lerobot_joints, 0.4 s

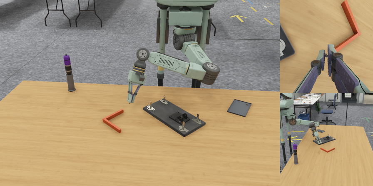R joints -25 78 78 123 -60 -94 67, 666 -282 72, 43 -22 -88, 30 -88 37, 5. Torso joints 598. Base. Camera 1839 -107 788, -86 -9 -50, -10 99 -1
{"j1.pos": -25.5, "j2.pos": 78.2, "j3.pos": 78.3, "j4.pos": 122.8, "j5.pos": -59.5, "j6.pos": -93.9, "j7.pos": 66.5, "grip.pos": 4, "t1.pos": 597.9, "forward.pos": 0.0, "left.pos": 0.0, "turn_left.pos": 0.0}

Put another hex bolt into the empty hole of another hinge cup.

{"j1.pos": -22.5, "j2.pos": 81.9, "j3.pos": 76.1, "j4.pos": 115.9, "j5.pos": -71.4, "j6.pos": -99.4, "j7.pos": 39.8, "grip.pos": 0, "t1.pos": 594.7, "forward.pos": 0.0, "left.pos": -0.1, "turn_left.pos": 0.0}
